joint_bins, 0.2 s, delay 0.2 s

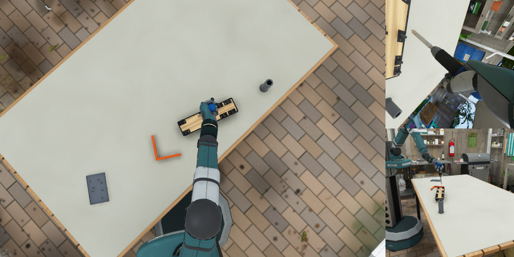R joints 21 36 115 -33 -82, 639 -254 266, 41 -79 -45, 83 53 -18, 0, tips 36 62 103, 20 35 71, 6 35 70. Torso joints 710. Base. Camera 432 -86 1386, 11 -3 -99, -22 -98 1

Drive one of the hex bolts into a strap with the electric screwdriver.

135 141 106 133 113 0 128 128 128 128 128 128 128 128 128 128 128 128 128
